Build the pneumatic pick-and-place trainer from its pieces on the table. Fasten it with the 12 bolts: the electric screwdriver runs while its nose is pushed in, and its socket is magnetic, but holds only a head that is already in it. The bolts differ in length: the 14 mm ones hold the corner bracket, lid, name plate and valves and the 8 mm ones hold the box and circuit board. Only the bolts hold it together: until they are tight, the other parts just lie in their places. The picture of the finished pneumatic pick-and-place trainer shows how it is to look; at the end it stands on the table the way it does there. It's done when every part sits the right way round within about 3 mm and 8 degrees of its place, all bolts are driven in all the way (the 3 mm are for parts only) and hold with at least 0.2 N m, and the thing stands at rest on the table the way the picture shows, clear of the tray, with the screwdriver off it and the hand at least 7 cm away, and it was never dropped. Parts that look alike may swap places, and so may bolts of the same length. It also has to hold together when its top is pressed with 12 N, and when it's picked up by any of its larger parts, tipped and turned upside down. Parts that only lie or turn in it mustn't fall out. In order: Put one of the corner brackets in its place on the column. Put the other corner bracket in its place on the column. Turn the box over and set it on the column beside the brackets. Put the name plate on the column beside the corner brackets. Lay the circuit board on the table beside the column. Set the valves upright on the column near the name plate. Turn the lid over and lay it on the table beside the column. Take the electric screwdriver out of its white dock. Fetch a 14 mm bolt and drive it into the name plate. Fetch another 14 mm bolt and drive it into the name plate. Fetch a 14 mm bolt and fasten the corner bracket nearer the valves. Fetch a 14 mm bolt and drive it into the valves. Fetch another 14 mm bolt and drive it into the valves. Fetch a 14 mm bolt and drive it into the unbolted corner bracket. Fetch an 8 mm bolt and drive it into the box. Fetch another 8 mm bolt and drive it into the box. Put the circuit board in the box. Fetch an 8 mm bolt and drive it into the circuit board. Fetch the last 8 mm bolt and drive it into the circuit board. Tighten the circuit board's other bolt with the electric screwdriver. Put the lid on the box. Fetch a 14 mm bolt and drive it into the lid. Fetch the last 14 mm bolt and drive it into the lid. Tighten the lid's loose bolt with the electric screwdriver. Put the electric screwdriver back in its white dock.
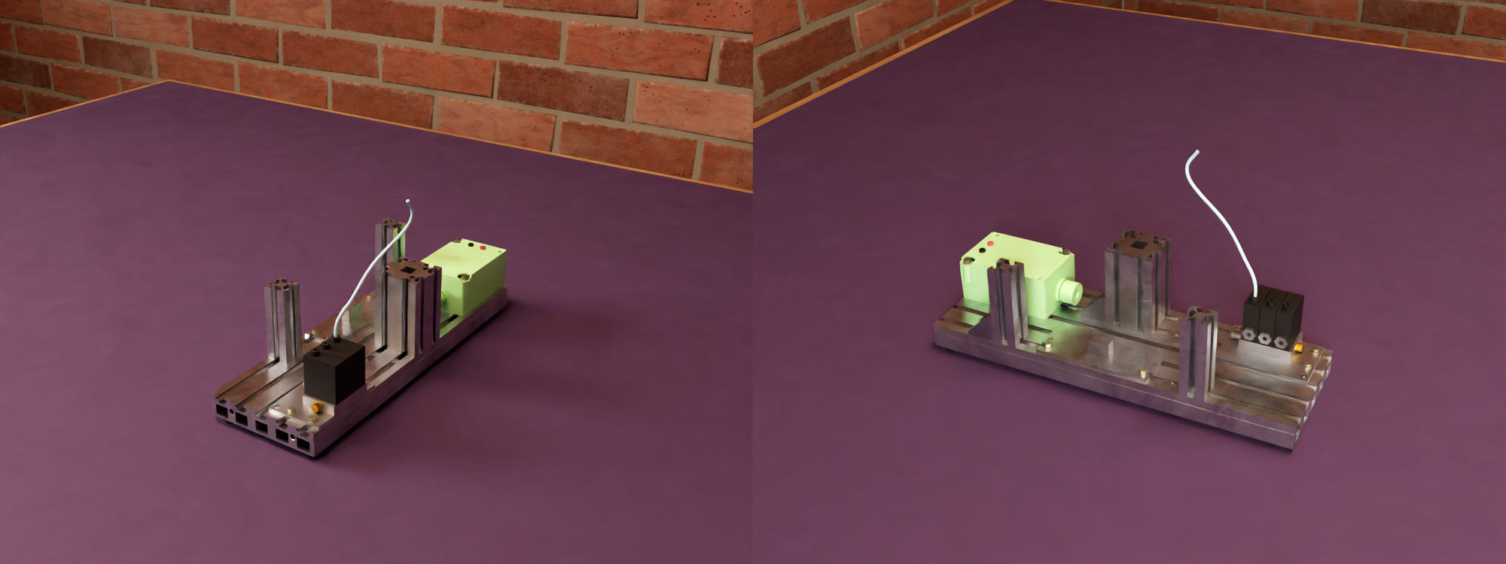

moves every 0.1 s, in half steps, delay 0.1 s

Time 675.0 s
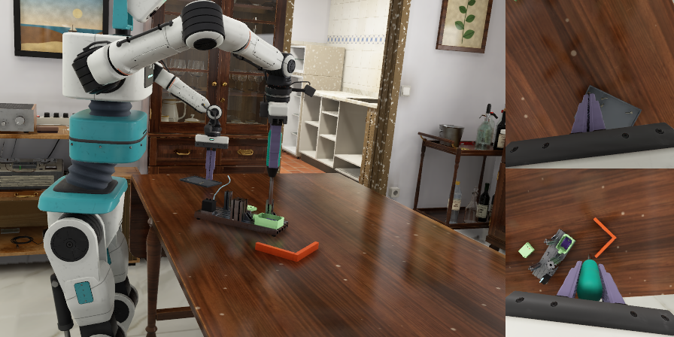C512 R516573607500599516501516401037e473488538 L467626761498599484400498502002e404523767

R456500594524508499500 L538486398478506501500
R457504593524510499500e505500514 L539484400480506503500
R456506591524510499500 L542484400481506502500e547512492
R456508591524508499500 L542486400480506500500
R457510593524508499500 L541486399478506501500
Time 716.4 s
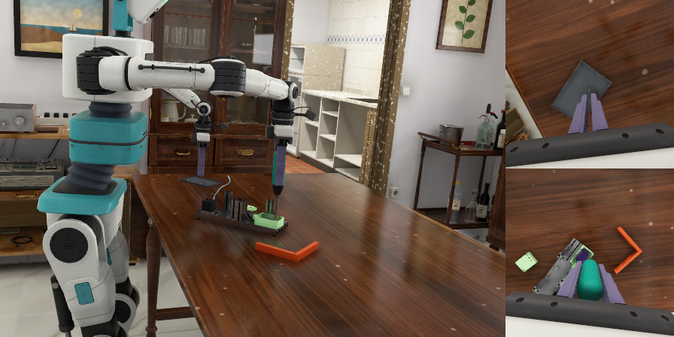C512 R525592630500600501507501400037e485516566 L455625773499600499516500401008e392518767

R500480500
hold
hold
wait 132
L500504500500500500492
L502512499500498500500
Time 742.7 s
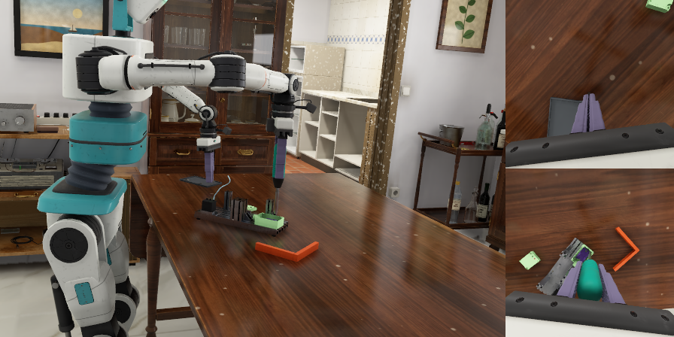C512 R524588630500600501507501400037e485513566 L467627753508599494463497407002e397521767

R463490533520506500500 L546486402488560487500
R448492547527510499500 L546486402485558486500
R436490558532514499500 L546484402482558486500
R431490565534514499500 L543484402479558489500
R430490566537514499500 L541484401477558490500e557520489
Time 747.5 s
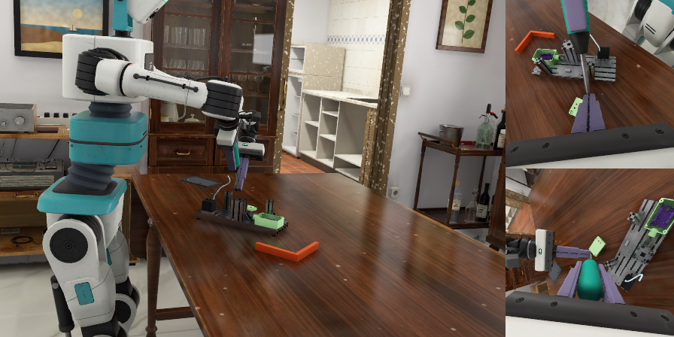C512 R491589669511579560485561422037e484528555 L495616690489579440402499517002e436539755

hold
R498500501500498497500
R498500501499494496500
R498500501498490491500
R501500502499486488500
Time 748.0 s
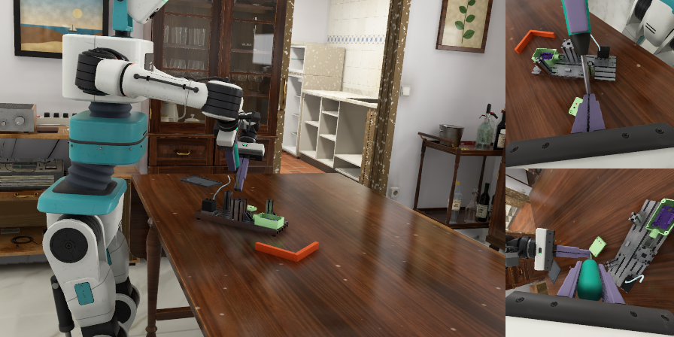C512 R490590670511579560487561422037e484528555 L494616690489580441402499517002e436539755

R503500500498482487500
R504500499496480485500
R502502499497476482500
R499502498497472480500e502484499
R499502498496468475500
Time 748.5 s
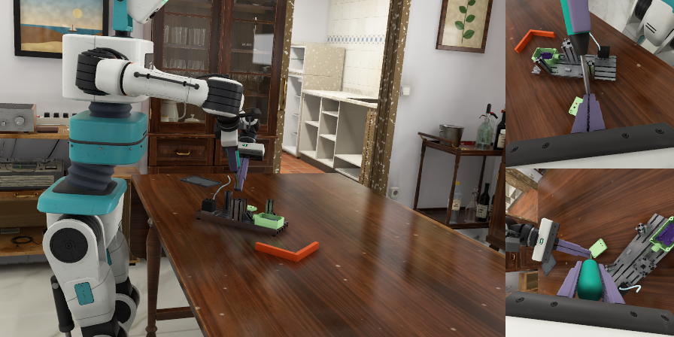C512 R491590670511579560513559420037e484525555 L494616690489580441402499517002e436539755

R498502501495466474500
R500502503494464472500
R501504502493462470500
R501504502494460469500
R503504500494460469500
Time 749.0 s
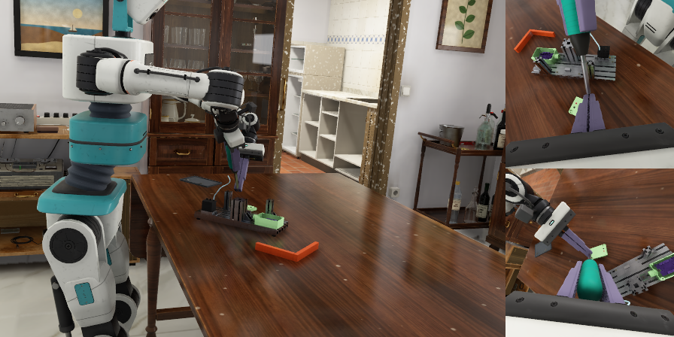C512 R491590670511579560550548428037e484522556 L495616690489580441401499517002e436539755

R502502499494460469500
R500502500494462472500
R501502502497476482500
R501502502498492494500
hold
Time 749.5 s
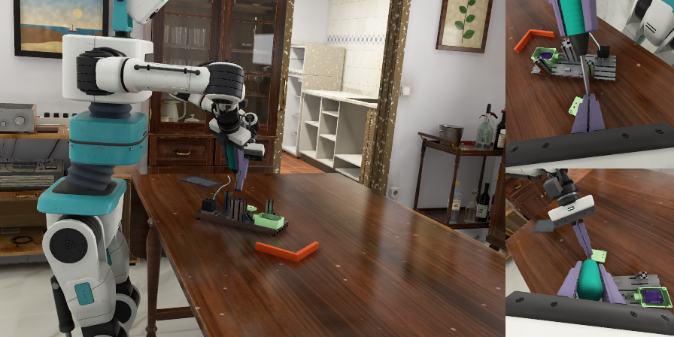C512 R491590670510579561581529448037e484518556 L494616690489580441402499517002e436539755

hold
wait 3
R497500500500504503500
R495500496499508506500
R498502497502512509500
R502502499501516512500
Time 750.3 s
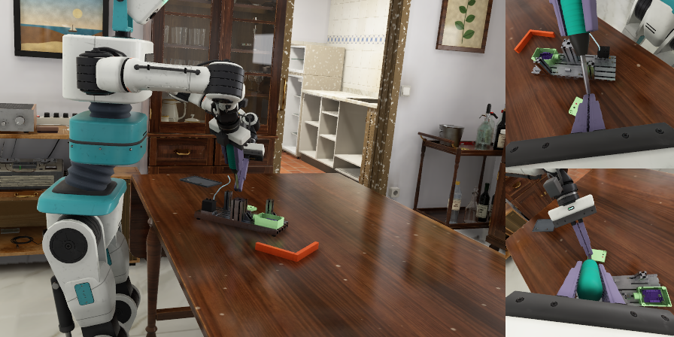C512 R491590669511579560579530446037e484518556 L494616690489580441402499517002e436539755

R503500500501518514500
R503498500502522516500
R500498503505526519500
R498498504504530522500
R498500504504534525500
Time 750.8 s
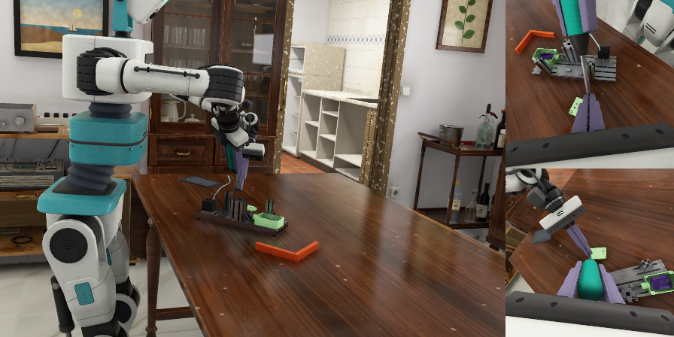C512 R491590669510579560562542434037e484521555 L495616690489580441402499517002e436539755

R500502503505538526500
R500502503506538528500
R500502503507540530500
R500502503506542531500e500514503
R500500503506542531500
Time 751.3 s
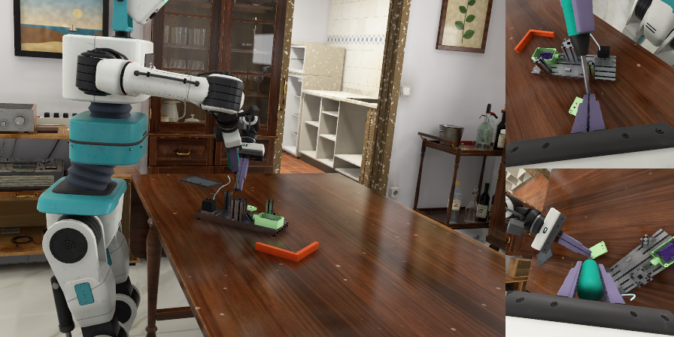C512 R491590670511579560523557421037e484525555 L495616690489580441402499517002e436539755

R501498502506542531500
R501498502505536526500
R500500500504520515500
hold
R500500500500502500500
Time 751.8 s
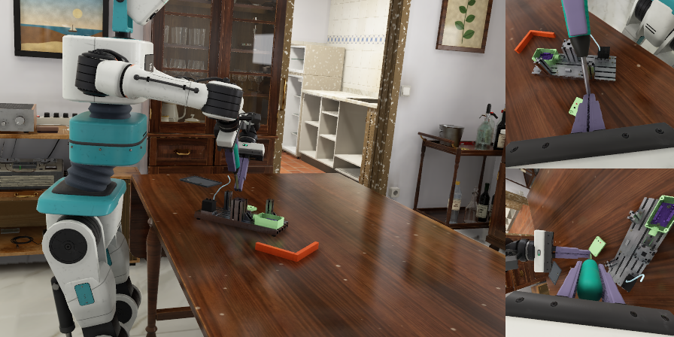C512 R491590670511579560482561423037e484529556 L495616690489580441402499517002e436539755

hold
hold
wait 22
L499500498500500500514
L499500498500500500508
L500500500
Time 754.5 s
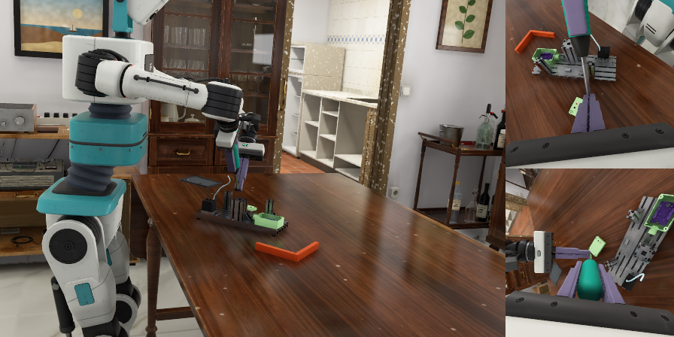C512 R491590670511579560481561423037e484529555 L495616690489580441402499517002e436539755

hold
R498498501
hold
hold
hold
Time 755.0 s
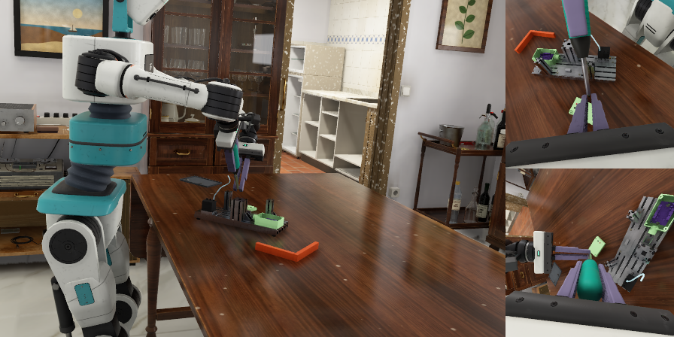C512 R491591670512579560481561423037e484529556 L495616690489580440402499517009e436539755

R500494497 L500498503
R498486491 L500490510
R504478479496498501500 L502484513501496502506
R516476468487494500500 L505482514507490502500
R536478458477490500500 L508490511512480503520
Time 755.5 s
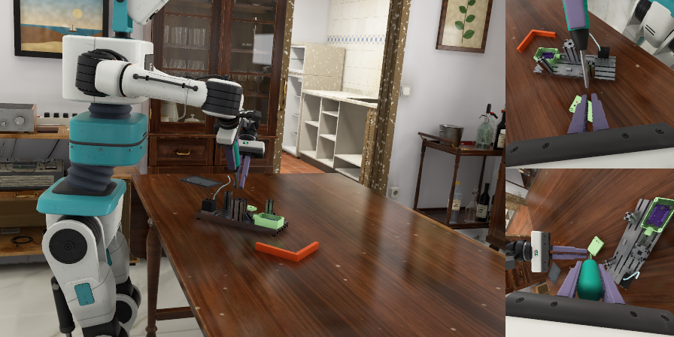C512 R491588667511581558482559421037e484527554 L495614692489580441401498515009e435538756

R553488447464484502500 L510504507519468505500
R565492440454480502500 L511512502524458509536
R574492436450478500500 L512514499527454509500e506480501
R573494434450478500500 L510514500529452508516
R564498442456482498500 L509516498529450508500
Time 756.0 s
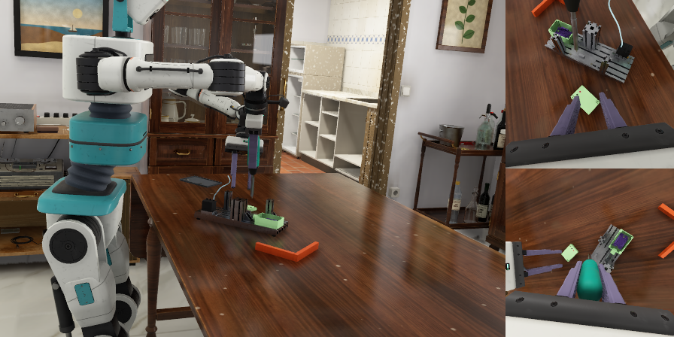C512 R508585651502597524497524403037e485515562 L498615693501591458403492479056e434534757

R549510455466486498500 L507516500530450510516
R533528470479490499500 L507514500530450510500
R518540484489494498500 L507514500527452509513
R507536492494498499500 L506512501526456508500
R502520496 L504508502522464506504
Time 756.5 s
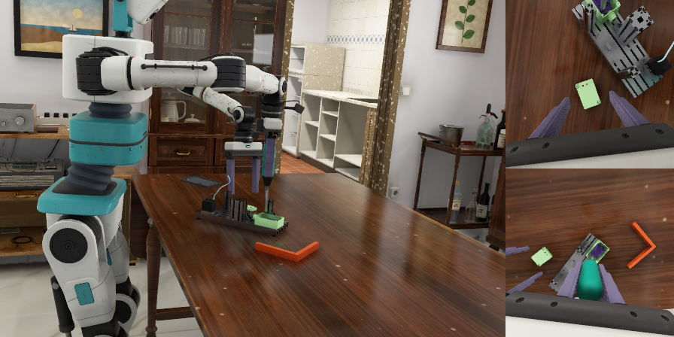C512 R517591643500600501508501400037e485514574 L500619692506599486423496436091e443532752

R499508498 L501506502514476505500
R500500500 L500502500507488502500
L500500500503496500500
hold
hold
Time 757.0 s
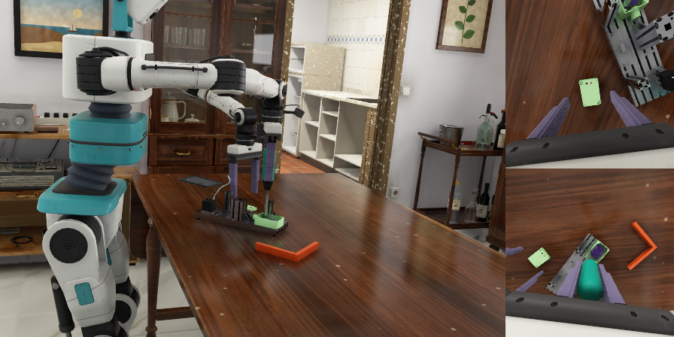C512 R517593642500600501508501400037e485516575 L500620692505600496434500425095e448533748

hold
hold
hold
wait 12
R500500500
R499506498
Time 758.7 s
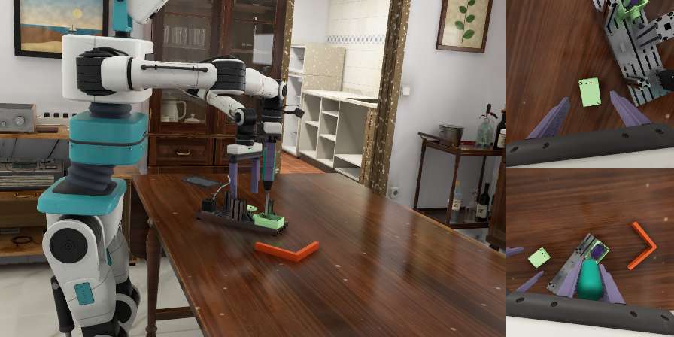C512 R517593642500600501508501400037e485516575 L500620692505600496434500425095e448533748

R499510498
R500508500
R500506500
R498510501
hold
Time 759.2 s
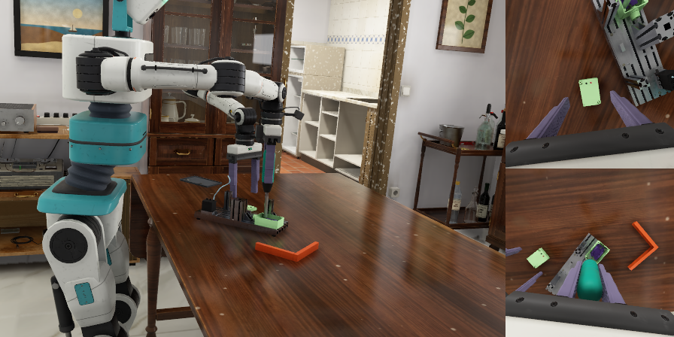C512 R517595642500600501508501400037e485517575 L500620692505600496434500425095e448533748

R500504500
R500502500
hold
hold
hold
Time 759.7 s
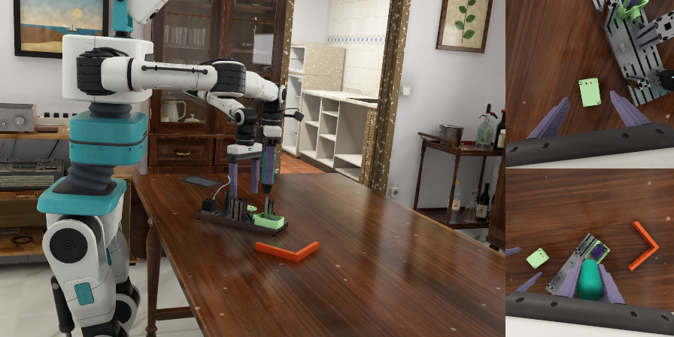C512 R517596642500600501508501400037e485517575 L500620692505600496434500425095e448533748

hold
hold
hold
R500504500
R500510500
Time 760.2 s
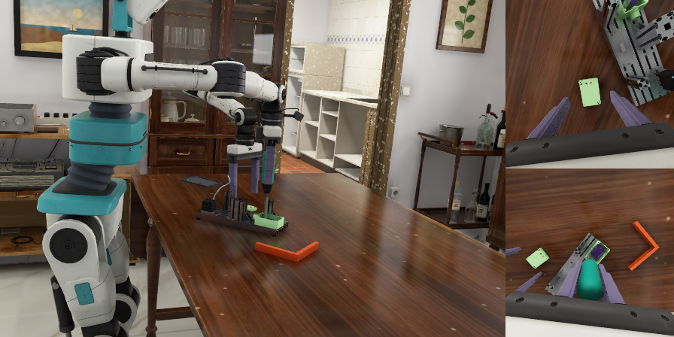C512 R517596642500600501508501400037e485517575 L500620692505600496434500425095e448533748

R500512500
hold
R500506500
R497506500
hold
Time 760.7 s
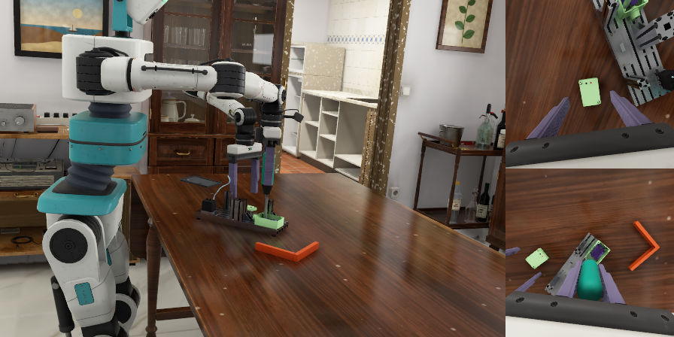C512 R517597642500600501508501400037e485518575 L500620692505600496434500425095e448533748

R499506498
R500508497
R502508499
hold
R503506500
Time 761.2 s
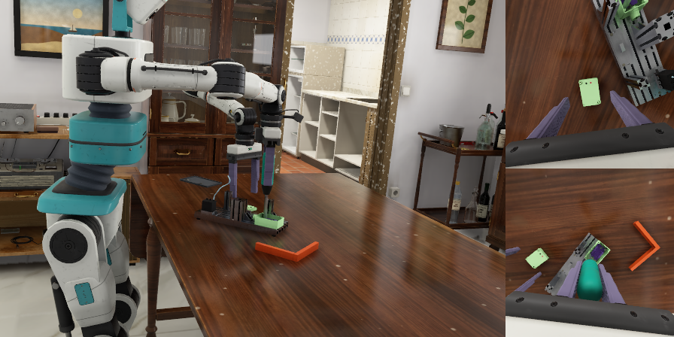C512 R517597642500600501508501400037e485518575 L500620692505600496434500425095e448533748

hold
R501506502
hold
R500506503
hold
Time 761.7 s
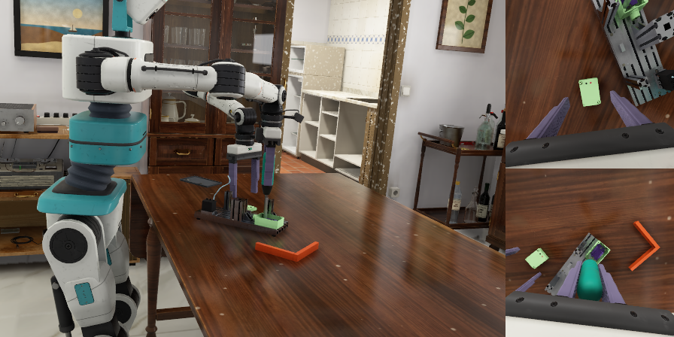C512 R517597642500600500508500400037e485518576 L500620692505600496434500425095e448533748

R498506501
hold
R500508500
hold
hold
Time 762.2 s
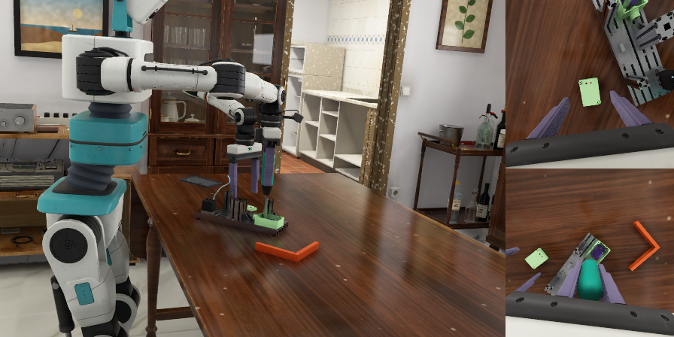C512 R517597642500600500508500400037e485518576 L500620692505600496434500425095e448533748

R500506500
hold
hold
hold
hold
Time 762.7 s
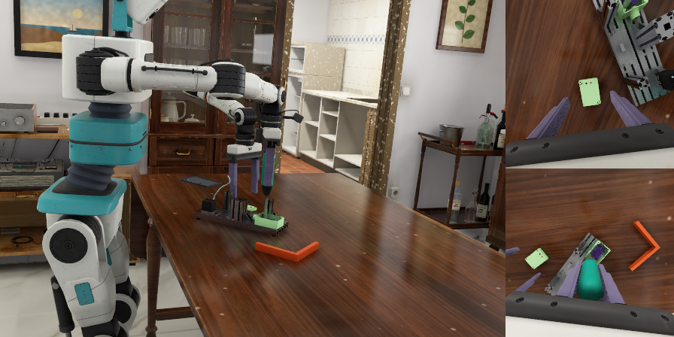C512 R517597642500600501508501400037e485518575 L500620692505600496434500425095e448533748

hold
hold
R500500500
R500496500
R500496500
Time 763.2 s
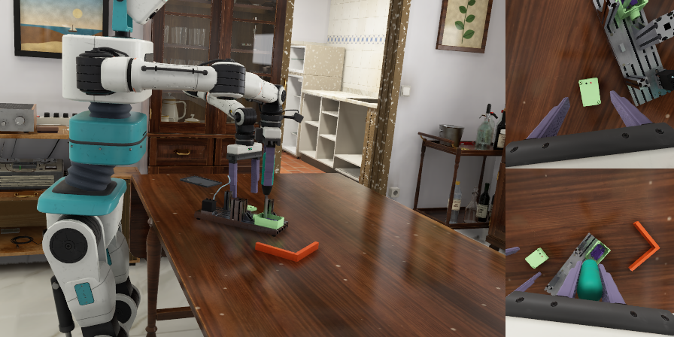C512 R517597642500600501508501400037e485518575 L500620692505600496434500425095e448533748

R500498500
hold
hold
hold
hold
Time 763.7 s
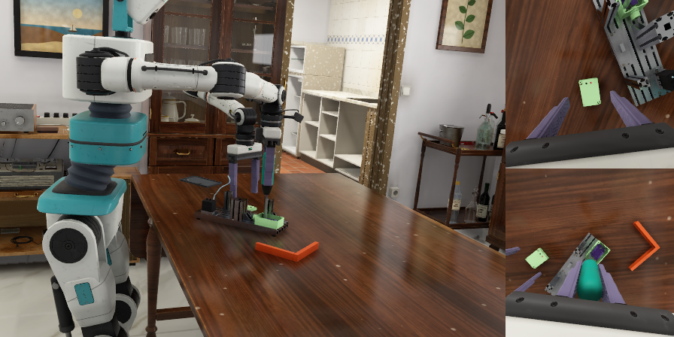C512 R517597642500600501508501400037e485518575 L500620692505600496434500425095e448533748

hold
hold
R500500500
R500506500
R500512500
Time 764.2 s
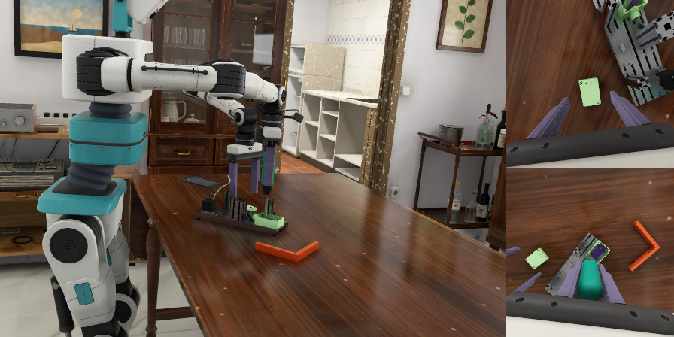C512 R517597642500600501508501400037e485518575 L500620692505600496434500425095e448533748

R500512500
hold
hold
hold
R500508500
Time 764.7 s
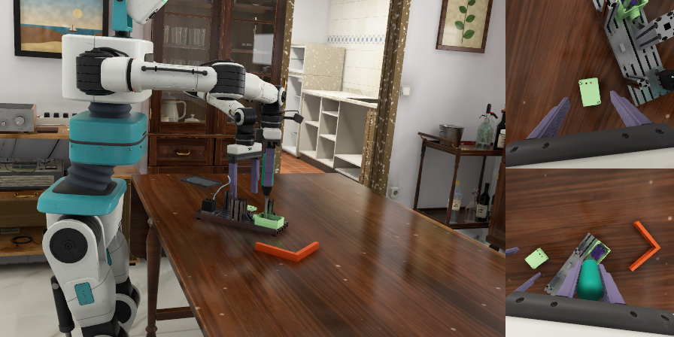C512 R517598642500600501508501400037e485518575 L500620692505600496434500425095e448533748

hold
hold
hold
hold
hold
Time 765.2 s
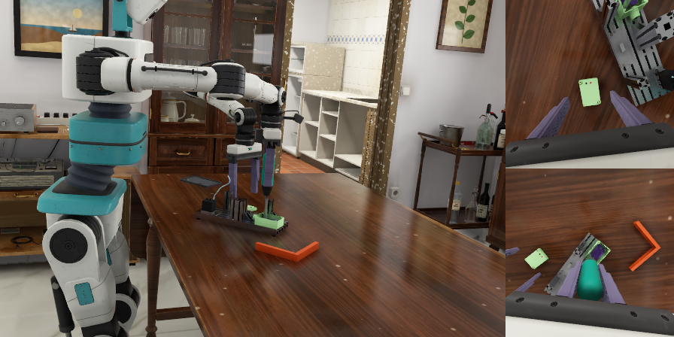C512 R517598642500600501508501400037e485518575 L500620692505600496434500425095e448533748

hold
hold
hold
hold
hold
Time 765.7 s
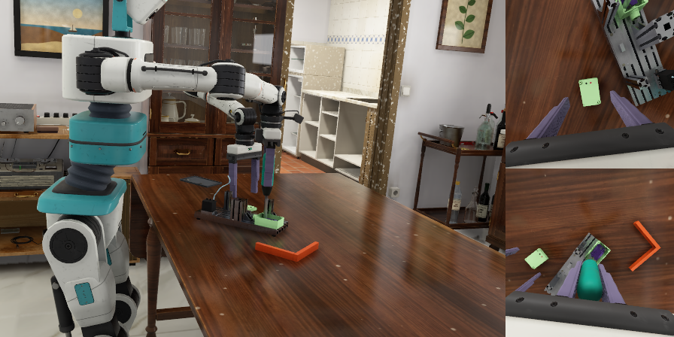C512 R517598642500600501508501400037e485518575 L500620692505600496434500425095e448533748

hold
hold
hold
hold
hold
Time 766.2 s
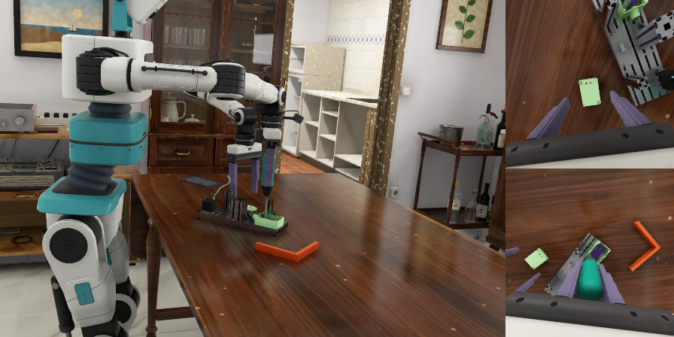C512 R517598642500600501508501400037e485518575 L500620692505600496434500425095e448533748

hold
hold
hold
hold
R500498500
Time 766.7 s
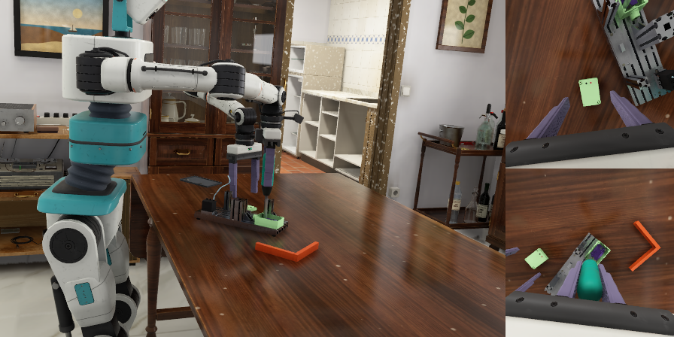C512 R517598642500600501508501400037e485518575 L500620692505600496434500425095e448533748

R500488500
R502480496
R506468491
R517474472
R526490455
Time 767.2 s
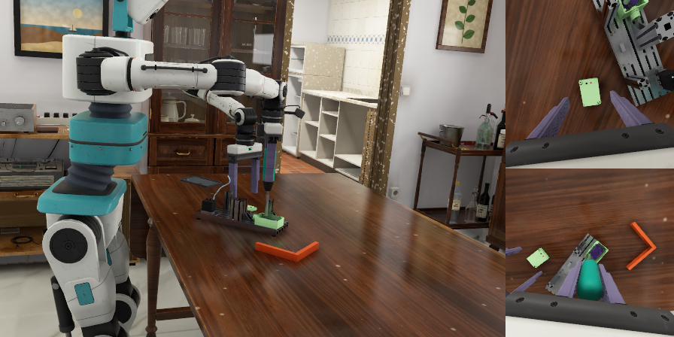C512 R518593641500600501508501400037e485516574 L500620692505600496434500425095e448533748

R530498450
R525500456
R515506474
R508514487
hold
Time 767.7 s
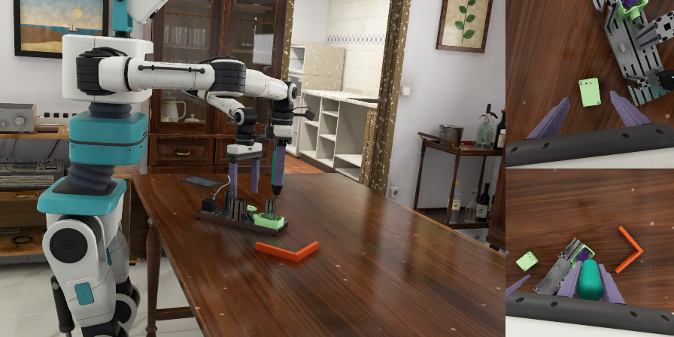C512 R524594630500600501508501400037e485516566 L500620692505600496434500425095e448533748

R500502500
hold
hold
hold
R500498500
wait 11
R500498500
R500502500
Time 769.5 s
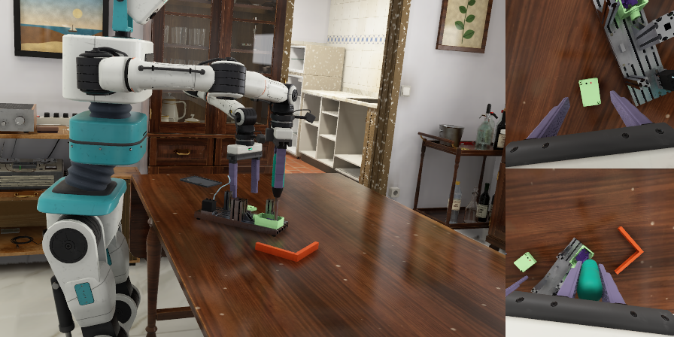C512 R525595630500600501508501400037e486517566 L500620692505600496434500425095e448533748

R500506500
R500508500
R500506500
R500508500
R500510500
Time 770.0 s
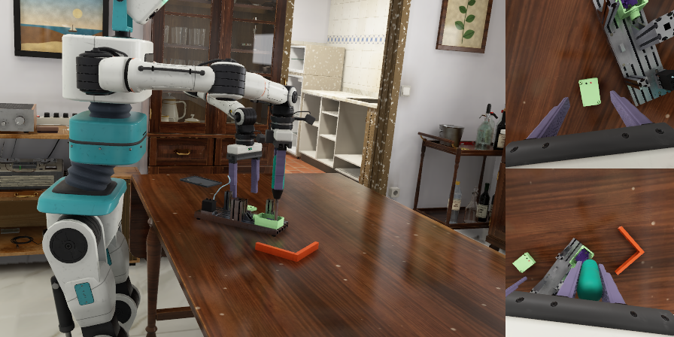C512 R525596630500600501508501400037e486518567 L500620692505600496434500425095e448533748

hold
hold
hold
hold
R500506500
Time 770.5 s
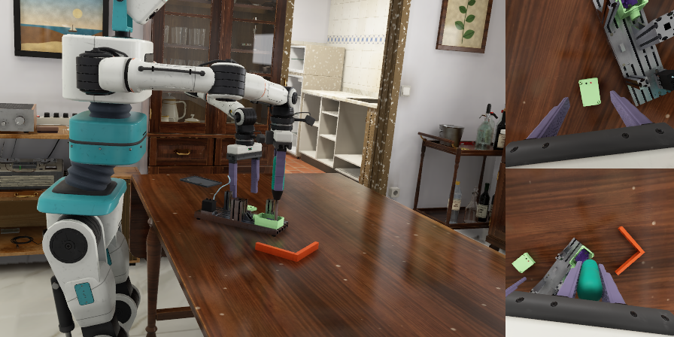C512 R525597630500600501508501400037e486518567 L500620692505600496434500425095e448533748

hold
hold
R498506501
R498508501
R500510500
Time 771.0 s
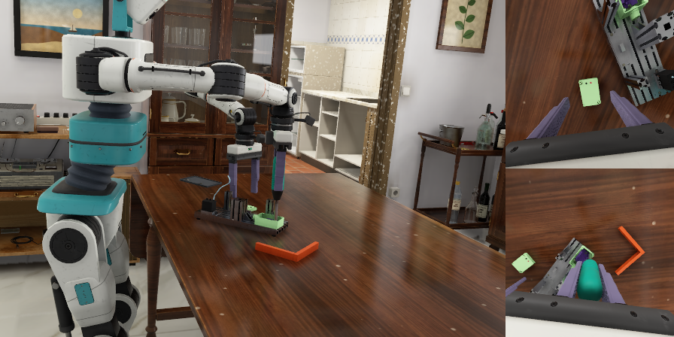C512 R525597630500600500508500400037e486518567 L500620692505600496434500425095e448533748

R500510500
hold
hold
hold
hold
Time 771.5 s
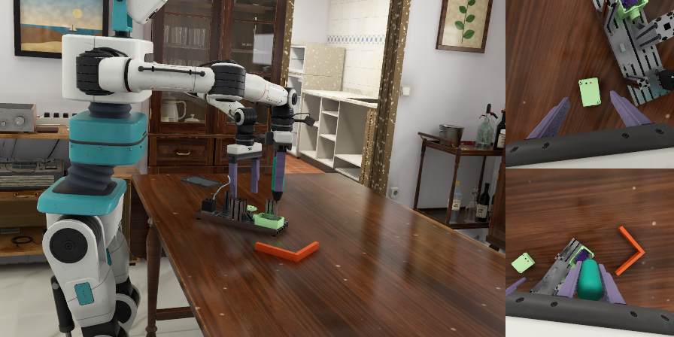C512 R525598630500600500508500400037e486519567 L500620692505600496434500425095e448533748

hold
hold
hold
hold
hold
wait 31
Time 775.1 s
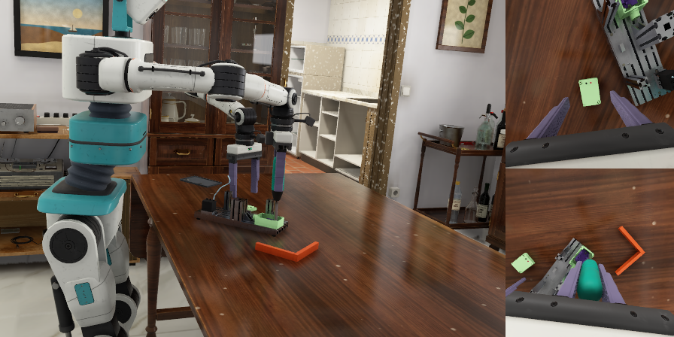C512 R525598630500600500508500400037e486519567 L500620692505600496434500425095e448533748

hold
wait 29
L500502500500500500489
R500496500 L500508500
R500478500 L502516499500500500469
R501462494 L503528498
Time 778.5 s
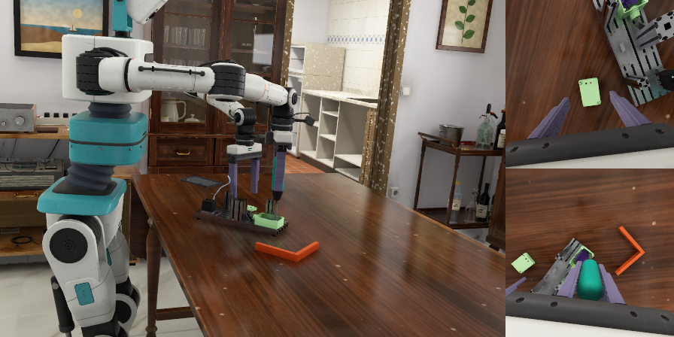C512 R525597630500600501508501400037e486518566 L500622692505600496434500425073e448534748

R501444484 L502538496
R499452463 L502538496
R500464440 L502532496
R499476420e488480428 L502524499
R497482410 L500518500500500500503
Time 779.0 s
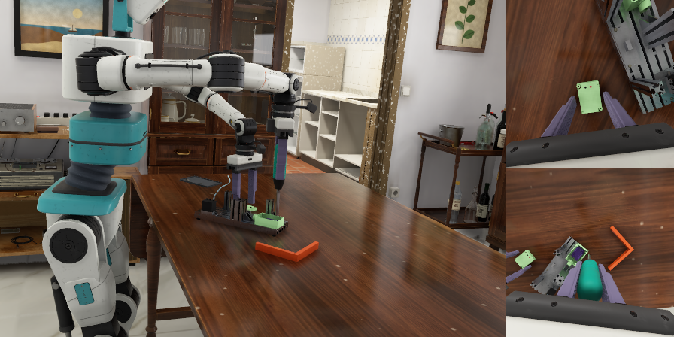C512 R525587622501600501508501400037e485513558 L501630691504600496434500425064e450537746

R497486407 L502510499
R499488406 L500506500500500500460
R500486414 L501500502500500500460
R500488427 L498500501500500500460
R498490448 L498500501500498500460
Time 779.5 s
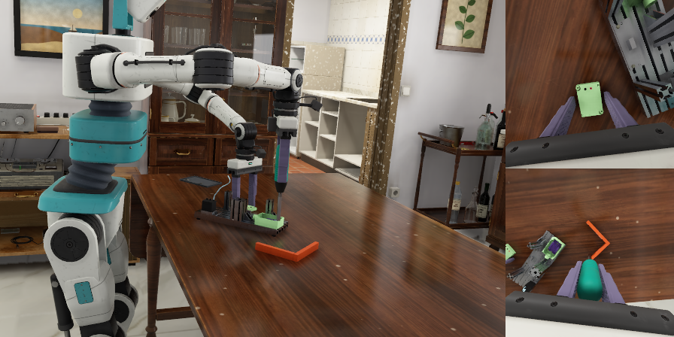C512 R524583597500600501508501400037e478510537 L501633691504600496434500425067e450538745

R499492468 L500500500500498500460
R499494486 L500500500500500500490
L500500500500500500490
L500500500500500500490
hold
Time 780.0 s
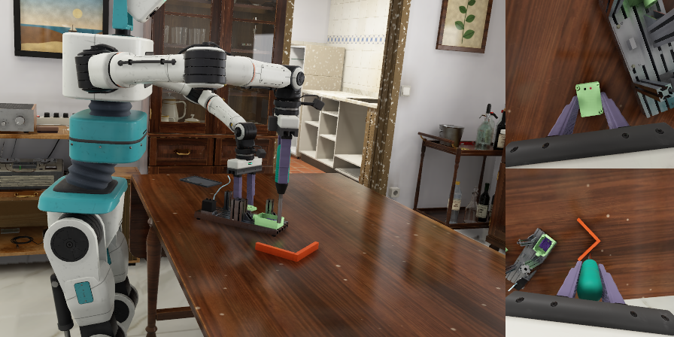C512 R524582589500600501508501400037e475510532 L501633691504600496434500425050e450538745

hold
hold
R500498500
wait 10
L500492500
L500482500
L500462497
L502442493
L506424485500498500500
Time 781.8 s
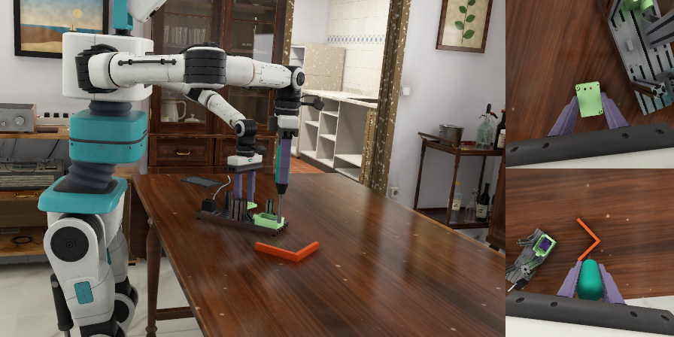C512 R524582589500600501508501400037e475510532 L501626691505600496434500425050e450535746

L507414477501496502500
L513414468501496502500
L518420454501494502500
L521436439501492504500e547472456
Re498494501 L527452427501490504500
